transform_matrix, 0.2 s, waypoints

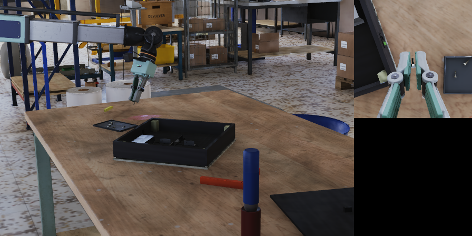R 653 -318 141, -43 -22 -88, -49 87 2, 6. Base. Camera 25 -2271 583, 36 90 -25, 92 -38 -2
matrix: -0.758 -0.494 -0.426 0.653 -0.443 0.869 -0.221 -0.318 0.480 0.021 -0.877 0.141; gripper: 0.006
base: 0.000 0.000 0.000

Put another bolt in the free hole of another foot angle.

matrix: -0.859 -0.295 -0.418 0.656 -0.276 0.955 -0.107 -0.332 0.430 0.024 -0.902 0.141; gripper: 0.000
